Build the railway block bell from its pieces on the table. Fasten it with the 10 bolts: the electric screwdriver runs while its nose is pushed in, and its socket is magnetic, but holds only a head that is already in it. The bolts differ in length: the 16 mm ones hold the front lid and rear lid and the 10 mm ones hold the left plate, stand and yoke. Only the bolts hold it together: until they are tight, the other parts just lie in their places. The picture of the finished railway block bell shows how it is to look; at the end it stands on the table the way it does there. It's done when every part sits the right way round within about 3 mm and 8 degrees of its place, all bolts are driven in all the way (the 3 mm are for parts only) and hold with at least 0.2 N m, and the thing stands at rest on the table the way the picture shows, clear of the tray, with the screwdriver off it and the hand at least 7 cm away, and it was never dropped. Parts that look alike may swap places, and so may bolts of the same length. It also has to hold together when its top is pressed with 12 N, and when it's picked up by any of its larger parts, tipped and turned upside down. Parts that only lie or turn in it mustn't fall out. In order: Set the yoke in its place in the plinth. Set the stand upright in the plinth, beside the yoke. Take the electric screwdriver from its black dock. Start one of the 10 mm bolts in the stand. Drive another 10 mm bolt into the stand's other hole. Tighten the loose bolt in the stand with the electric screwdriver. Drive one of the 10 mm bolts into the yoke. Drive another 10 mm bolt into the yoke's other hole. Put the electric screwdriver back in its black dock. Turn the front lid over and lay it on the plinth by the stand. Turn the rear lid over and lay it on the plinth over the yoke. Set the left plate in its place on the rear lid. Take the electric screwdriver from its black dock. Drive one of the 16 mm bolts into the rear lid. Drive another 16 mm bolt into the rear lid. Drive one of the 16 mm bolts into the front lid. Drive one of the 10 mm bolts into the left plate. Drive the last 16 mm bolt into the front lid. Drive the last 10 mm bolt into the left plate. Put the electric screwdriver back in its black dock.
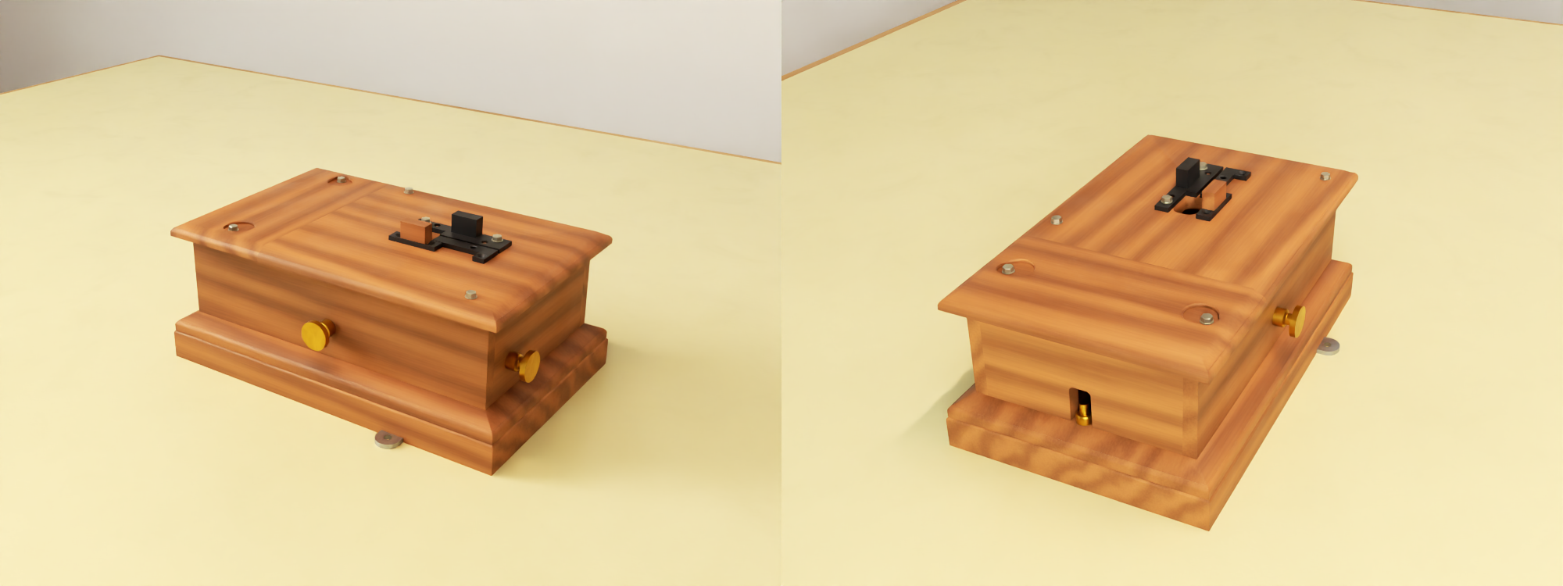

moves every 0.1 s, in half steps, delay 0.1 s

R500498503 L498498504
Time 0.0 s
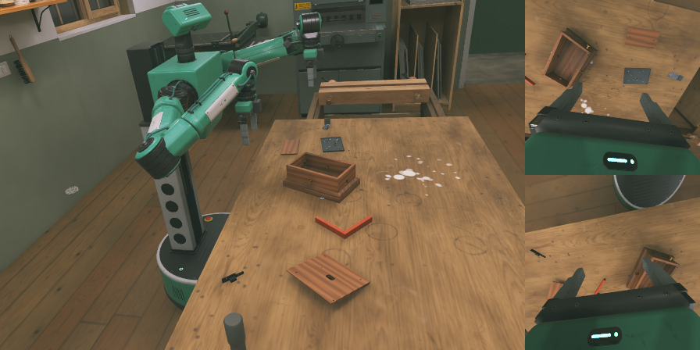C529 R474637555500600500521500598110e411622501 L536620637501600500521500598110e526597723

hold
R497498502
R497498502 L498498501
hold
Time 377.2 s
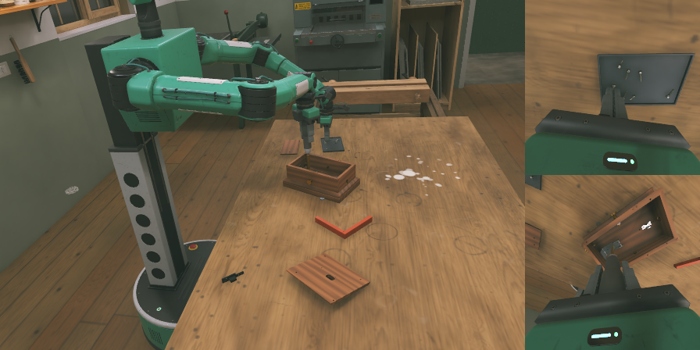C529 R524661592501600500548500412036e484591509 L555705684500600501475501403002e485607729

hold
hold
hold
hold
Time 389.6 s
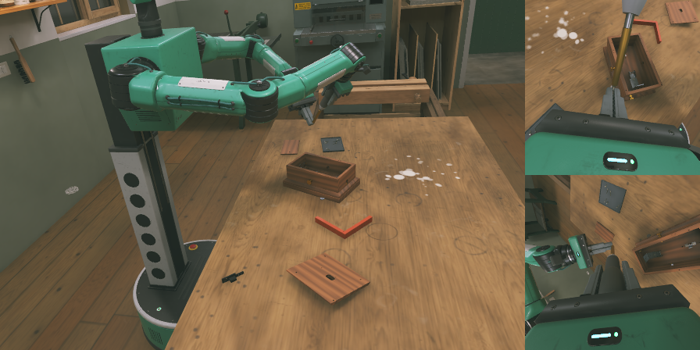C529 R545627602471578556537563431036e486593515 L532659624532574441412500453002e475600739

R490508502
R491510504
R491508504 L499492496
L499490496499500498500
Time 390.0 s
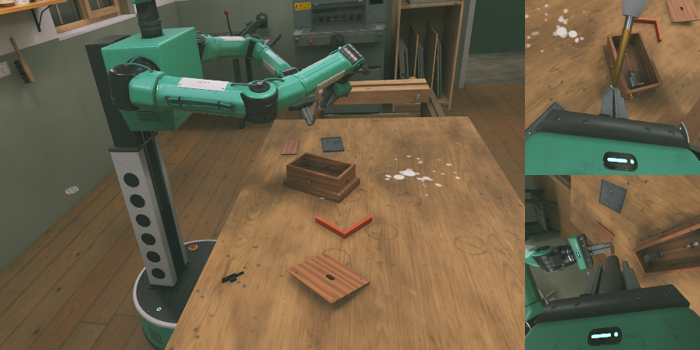C529 R544628602472578556537563431036e485594514 L532660624531575441412500453002e475600739

R494498499 L501490494
R500492493
R498492494
R497496495
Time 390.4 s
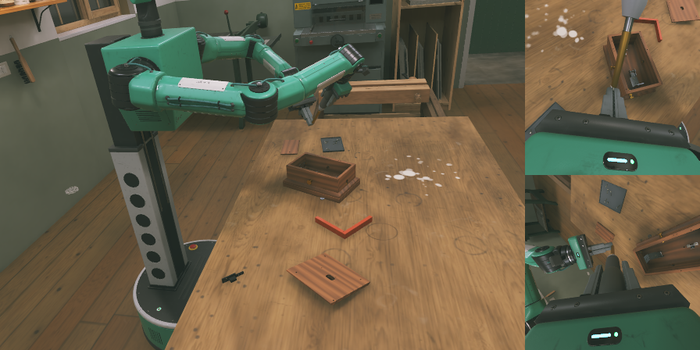C529 R544627602472578556536563431036e485594514 L532659624532575441412501453001e475600739

hold
hold
hold
hold
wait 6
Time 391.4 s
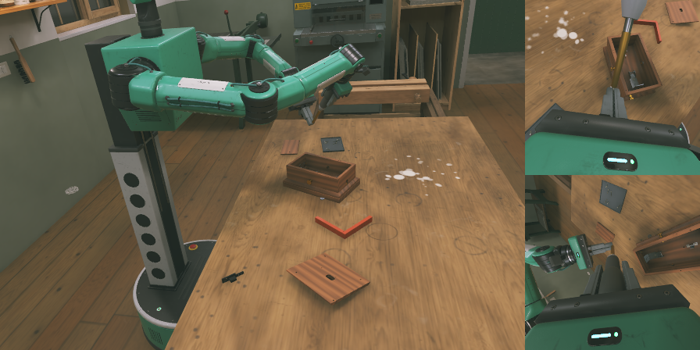C529 R544627602472577557536563432036e485594514 L532659624532574441412501453001e475600739

R496496498
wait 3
R497496495
R497496492
hold
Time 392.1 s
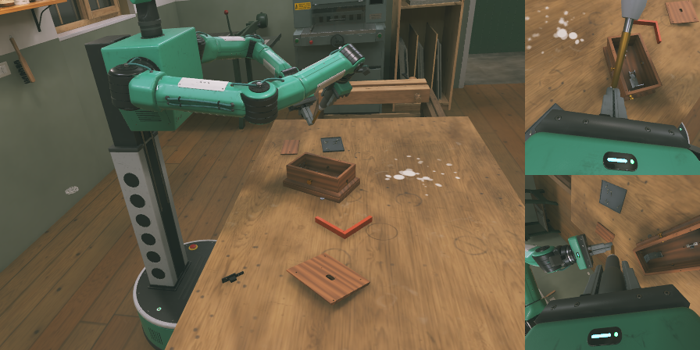C529 R544627602472578557537563432036e485594514 L532659624532574441412501453001e475600739

R497496492
R497498495
hold
hold
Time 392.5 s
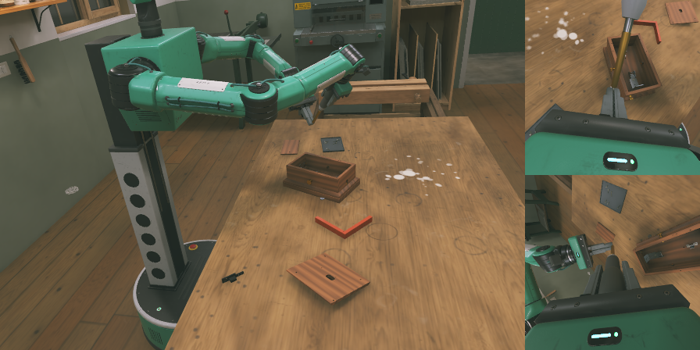C529 R544627601472577557536564432036e485594513 L532659624532574441412501453001e475600739

R496498498
R493498497
hold
R494500495
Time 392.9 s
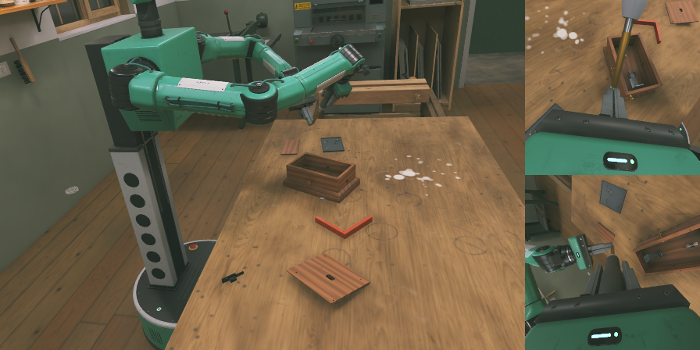C529 R544627601472577557536563432036e485594513 L532659624532574441412501453001e475600739

hold
R497500495
R498500497
R497498500
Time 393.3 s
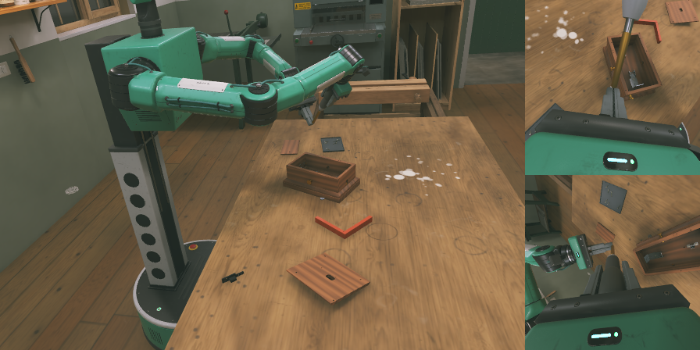C529 R544628601472577557536564432036e485595513 L532659624532574441412500453001e475600739

R494498502
R491498501
R491502501
R491506501
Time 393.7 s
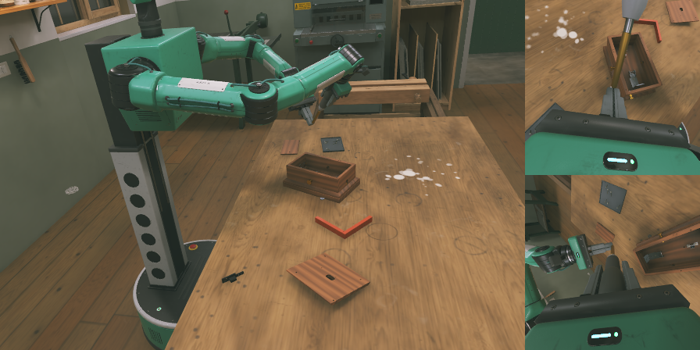C529 R544628602472578557536563431036e485594513 L532659624532574441412500453001e475600739

R492508503
hold
hold
R493498497
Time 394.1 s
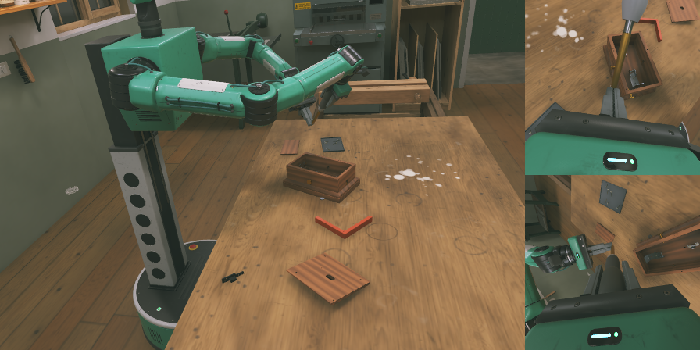C529 R544628602472578557536563432036e485595513 L532660624531575441412500453001e475600739

R497492492
R497492492
L499494498
hold
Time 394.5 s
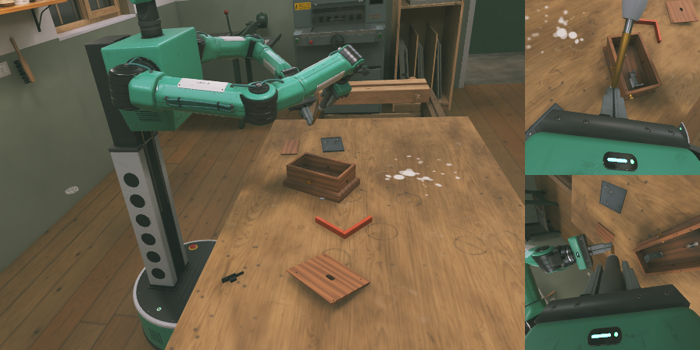C529 R544628601472577557536563432036e485595513 L532659624532574441412501453001e475600739

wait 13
R495496496
R498492494
R499488491
R500482486
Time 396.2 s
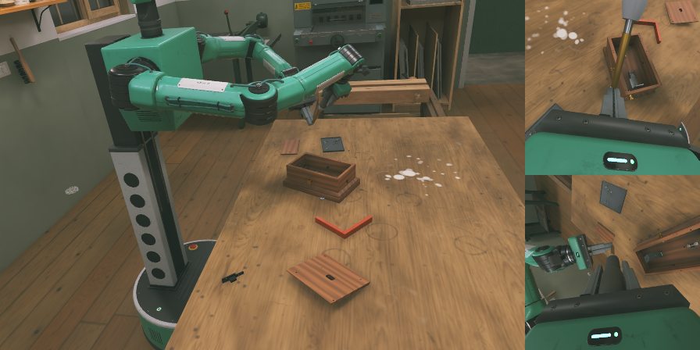C529 R544627601472577557536563432036e485594513 L532659624532574441412501453001e475600739

R502476482
R503474483 L496500498
R504476485
R502482486
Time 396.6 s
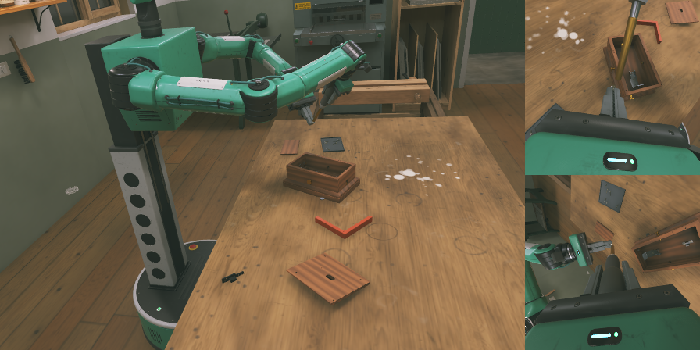C529 R545624599472578556537562431036e485592513 L532659624532574441412501453001e475600739

R500486490
hold
hold
hold
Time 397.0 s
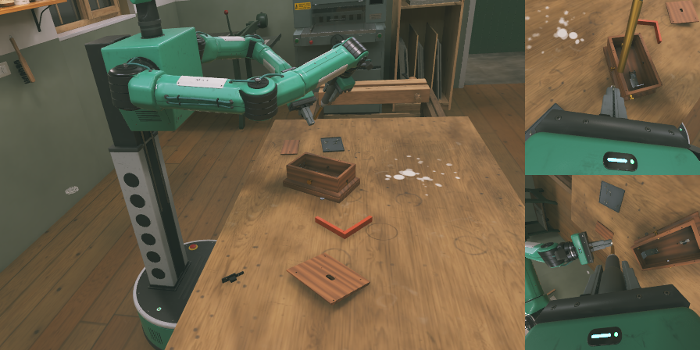C529 R546622597472578556537563431036e485591512 L532659624532574441412501453001e475600739

hold
hold
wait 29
R496498501
R496504505
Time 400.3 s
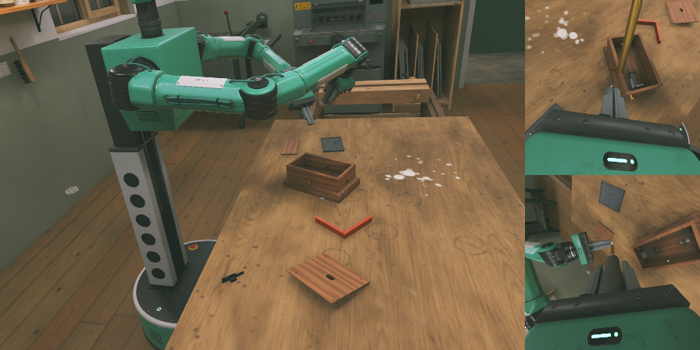C529 R546622597472578556537563431036e485591512 L532659624532574441412501453002e475600739

R495510511
R494514516
R491514516
R491512511
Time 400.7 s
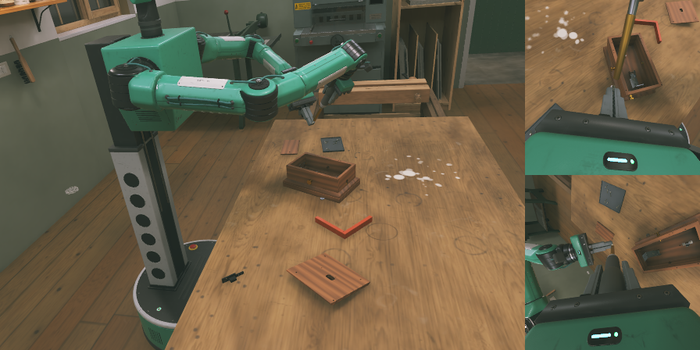C529 R545625600472578556537563431036e486592514 L532659624532574441412501453002e475600739

R492508506 L497496500
R493504505
R495500503
R497500502
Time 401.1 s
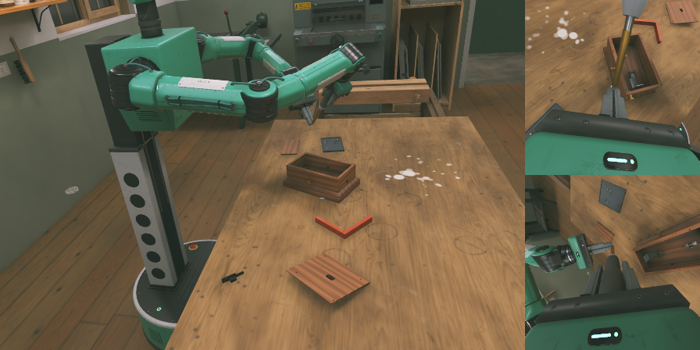C529 R544627602472578556537563431036e486594514 L532659624532574441412501453002e475600739

hold
R496498501
hold
R494498499
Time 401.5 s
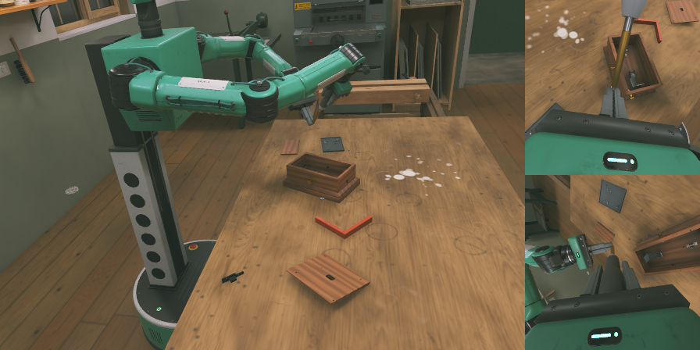C529 R544627602472578556537562431036e486594515 L532659624532574441412501453002e475600739

R493500497
R495502496
hold
R498500501
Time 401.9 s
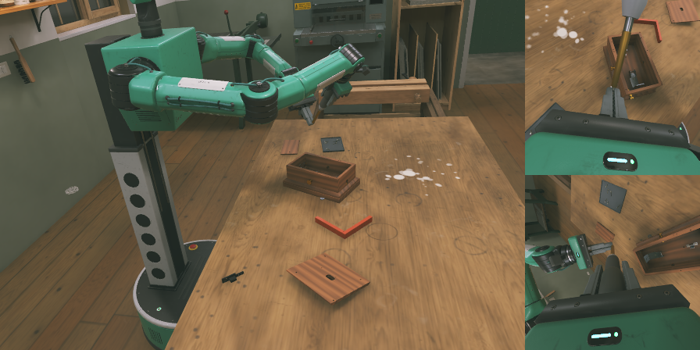C529 R544627602472578556537563431036e485594514 L532659624532574441412501453002e475600739

hold
R496498505
R495500503
R493502505
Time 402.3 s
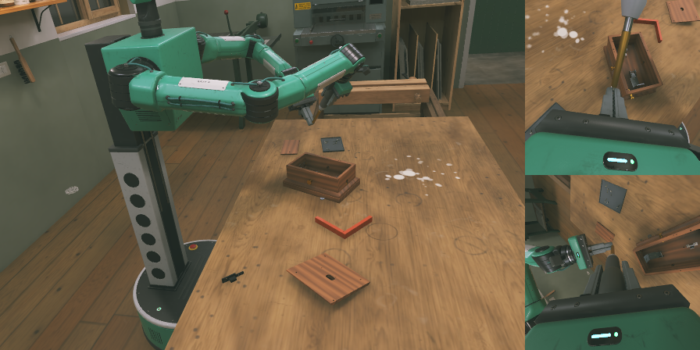C529 R544627602471578556537563431036e486594515 L532659624532575441412501453002e475600739

R492508506
R493510507
R493510507
R493506505
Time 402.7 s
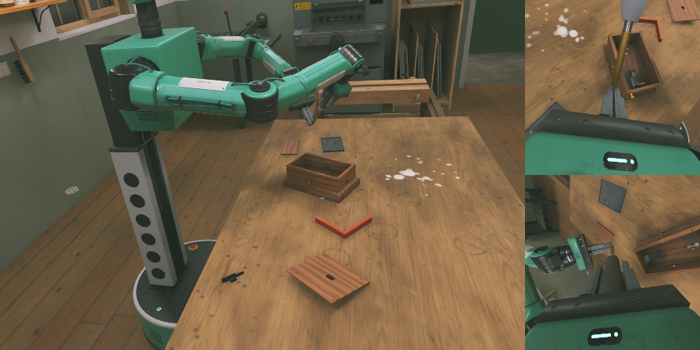C529 R544628603472578556537563431036e486594515 L532659625531575442412501453002e475600739

R494500502
R497494495
R497492495
hold
